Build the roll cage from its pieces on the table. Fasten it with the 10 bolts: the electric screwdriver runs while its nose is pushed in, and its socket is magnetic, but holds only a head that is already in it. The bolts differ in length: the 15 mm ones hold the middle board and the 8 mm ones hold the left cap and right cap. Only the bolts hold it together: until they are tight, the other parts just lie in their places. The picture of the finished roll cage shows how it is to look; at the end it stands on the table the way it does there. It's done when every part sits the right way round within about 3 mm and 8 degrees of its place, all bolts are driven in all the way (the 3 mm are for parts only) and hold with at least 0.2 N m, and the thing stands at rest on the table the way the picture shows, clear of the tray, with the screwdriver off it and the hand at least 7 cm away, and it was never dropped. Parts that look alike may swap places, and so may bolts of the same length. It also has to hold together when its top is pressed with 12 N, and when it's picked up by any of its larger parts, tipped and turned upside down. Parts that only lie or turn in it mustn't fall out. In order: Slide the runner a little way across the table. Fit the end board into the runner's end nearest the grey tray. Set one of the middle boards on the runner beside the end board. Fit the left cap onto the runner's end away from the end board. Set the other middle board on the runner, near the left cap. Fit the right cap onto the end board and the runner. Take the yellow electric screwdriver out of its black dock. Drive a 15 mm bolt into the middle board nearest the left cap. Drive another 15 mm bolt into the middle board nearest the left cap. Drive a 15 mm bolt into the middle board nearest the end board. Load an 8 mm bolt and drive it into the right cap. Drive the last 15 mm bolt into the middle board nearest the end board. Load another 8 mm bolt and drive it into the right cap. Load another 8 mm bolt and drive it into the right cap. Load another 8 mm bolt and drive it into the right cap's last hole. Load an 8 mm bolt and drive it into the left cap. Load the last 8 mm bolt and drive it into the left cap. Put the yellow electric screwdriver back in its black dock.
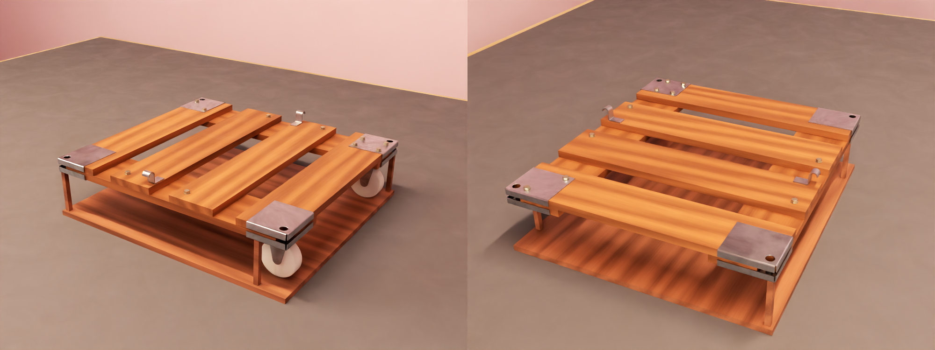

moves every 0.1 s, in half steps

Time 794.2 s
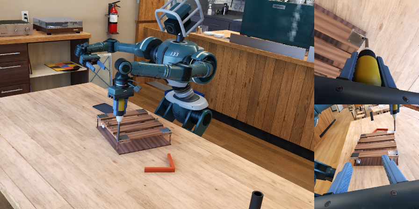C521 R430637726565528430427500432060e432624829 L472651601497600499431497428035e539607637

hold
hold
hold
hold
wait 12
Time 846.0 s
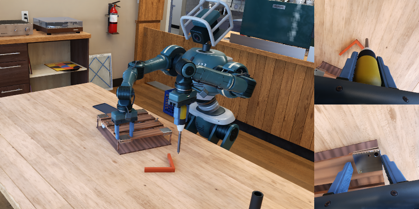C521 R478683608504600502413504450059e483622681 L535635553502600502430503429035e598603584

hold
R511532503501490502500
hold
hold
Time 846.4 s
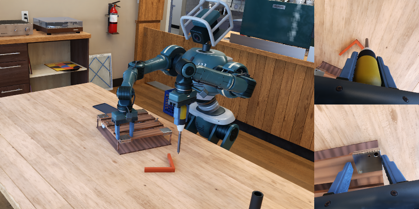C521 R478683608503600502415504448059e483622681 L535635553502600502430503429035e598603584

R509532504500496500500
hold
hold
hold
hold
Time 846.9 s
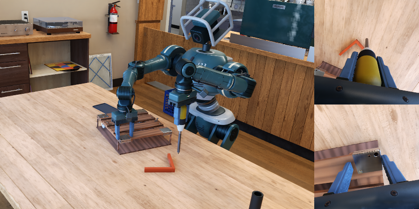C521 R478683608504600502415504448059e483622681 L535635553502600502430503429035e598603584

hold
hold
hold
hold
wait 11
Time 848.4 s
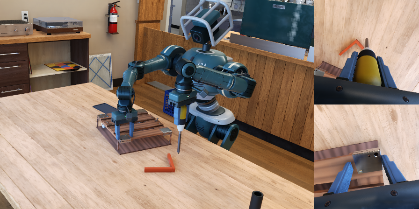C521 R478683608504600502415504448059e483622681 L535635553502600502430503429035e598603584

hold
hold
R509532504501496502500
hold
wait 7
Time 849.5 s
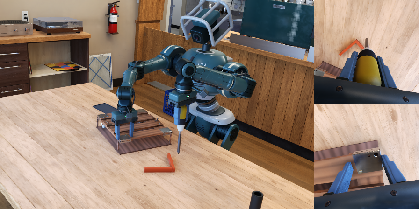C521 R478683608504600502415504448059e483622681 L535635553502600502430503429035e598603584

hold
hold
hold
hold
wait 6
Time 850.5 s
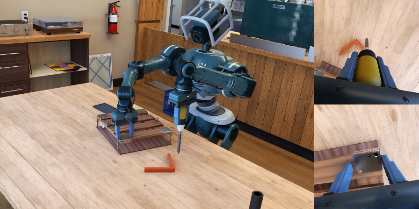C521 R478683608504600502415504448059e483622681 L535635553502600502430503429035e598603584

hold
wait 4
R509530504501496502515
R509530504501496502510
hold
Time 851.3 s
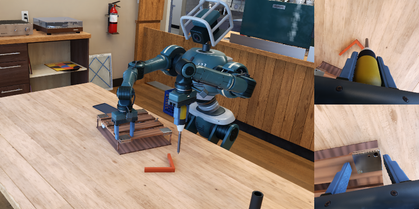C521 R478683608503600502415504447067e483622681 L535635553502600502430503429035e598603584

hold
hold
R505526503
R505520503
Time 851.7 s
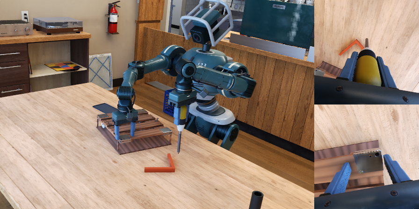C521 R479683608504600502416504446067e483622681 L535635553502600502430503429035e598603584

R505510503
R505496503
R502480501
R500472500498500501500
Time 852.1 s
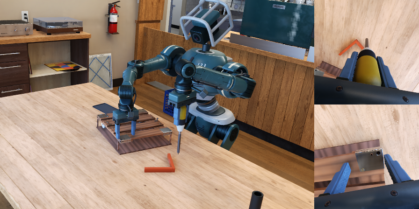C521 R479681608503600503416504446069e482621682 L535635553502600502430503429035e598603584

hold
hold
hold
R500500500
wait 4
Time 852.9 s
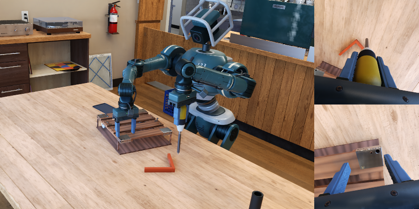C521 R479679608503600502416504446069e481620682 L535635553502600502430503429035e598603584

hold
hold
hold
hold
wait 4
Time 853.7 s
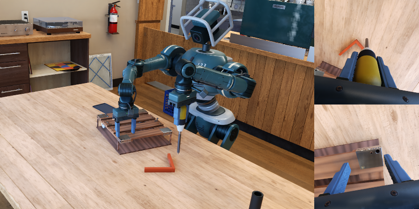C521 R479679608503600502416504446069e481620682 L535635553502600502430503429035e598603584

hold
hold
hold
hold
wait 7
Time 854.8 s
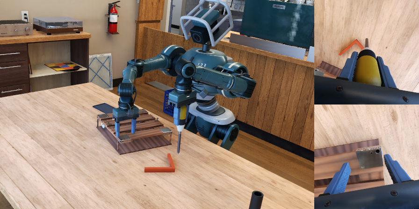C521 R479679608503600502416504446069e481620682 L535635553502600502430503429035e598603584

hold
hold
hold
hold
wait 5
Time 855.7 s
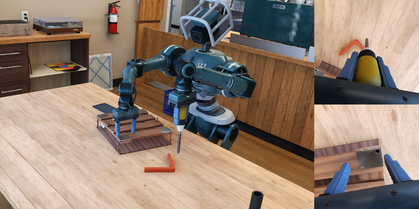C521 R479679608503600502416504446069e481620682 L535635553502600502430503429035e598603584

hold
hold
hold
hold
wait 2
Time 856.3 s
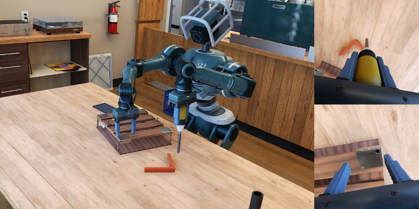C521 R479679608503600502416504446069e481620682 L535635553502600502430503429035e598603584

hold
hold
hold
hold
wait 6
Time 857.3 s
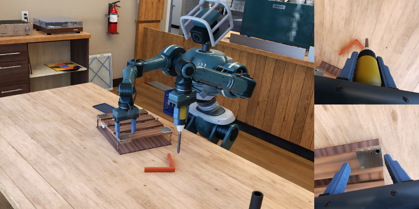C521 R479679608503600502416504446069e481620682 L535635553502600502430503429035e598603584

hold
hold
hold
hold
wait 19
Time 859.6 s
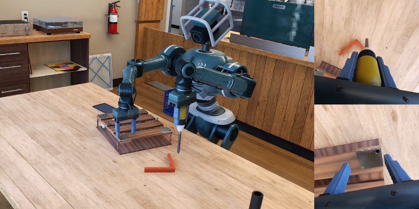C521 R479679608503600502416504446069e481620682 L535635553502600502430503429035e598603584

hold
hold
hold
hold
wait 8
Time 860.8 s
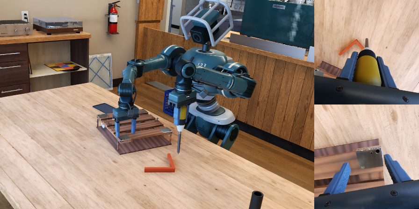C521 R479679608503600502416504446069e481620682 L535635553502600502430503429035e598603584

hold
hold
hold
hold
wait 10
